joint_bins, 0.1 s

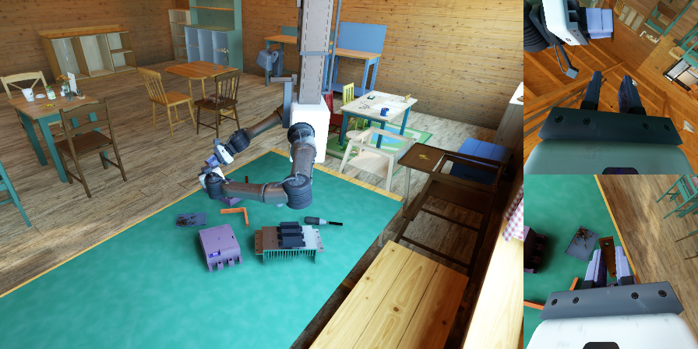R joints 61 -10 -73 101 5 -97 -146, 476 208 269, 81 26 -52, 51 -74 43, 18. L joints 68 87 -78 108 -3 48 -78, 459 353 322, 34 -94 -9, 88 35 -33, 30. Torso joints 303. Base. Camera 203 1525 1024, 2 -85 -53, -100 -2 0

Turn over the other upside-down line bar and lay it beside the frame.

127 129 124 130 143 120 136 0 128 128 128 128 128 128 128 80 128 128 128 128
